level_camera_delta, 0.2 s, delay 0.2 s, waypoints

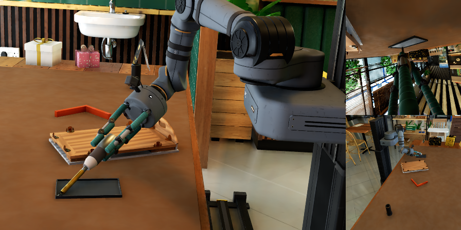R -138 452 1237, -53 46 -71, 81 53 -26, 37. Base. Camera 528, 2 28 96, 100 -6 0

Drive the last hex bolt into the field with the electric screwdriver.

R499499496502501500483 B500500500
